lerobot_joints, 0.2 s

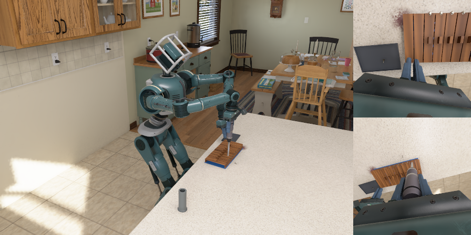R joints 98 28 -87 79 -84 98 55, 530 -137 249, -1 1 -100, -6 -100 -1, 32. L joints 99 33 -119 115 74 -63 -110, 418 115 73, 19 -1 -98, -28 -96 -4, 7. Torso joints 359. Base. Camera 1035 -1652 985, -45 80 -39, 87 49 0
{"right_j1.pos": 98.1, "right_j2.pos": 28.1, "right_j3.pos": -87.3, "right_j4.pos": 78.7, "right_j5.pos": -83.5, "right_j6.pos": 97.9, "right_j7.pos": 54.7, "right_grip.pos": 29, "left_j1.pos": 98.8, "left_j2.pos": 33.0, "left_j3.pos": -119.0, "left_j4.pos": 115.4, "left_j5.pos": 74.1, "left_j6.pos": -63.1, "left_j7.pos": -110.1, "left_grip.pos": 7, "t1.pos": 358.7, "forward.pos": 0.0, "left.pos": 0.0, "turn_left.pos": 0.0}

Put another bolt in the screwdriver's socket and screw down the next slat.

{"right_j1.pos": 98.2, "right_j2.pos": 28.1, "right_j3.pos": -87.2, "right_j4.pos": 78.7, "right_j5.pos": -83.5, "right_j6.pos": 98.0, "right_j7.pos": 54.7, "right_grip.pos": 0, "left_j1.pos": 99.6, "left_j2.pos": 41.1, "left_j3.pos": -120.9, "left_j4.pos": 115.1, "left_j5.pos": 80.3, "left_j6.pos": -63.0, "left_j7.pos": -124.3, "left_grip.pos": 8, "t1.pos": 358.7, "forward.pos": 0.0, "left.pos": 0.1, "turn_left.pos": 0.0}
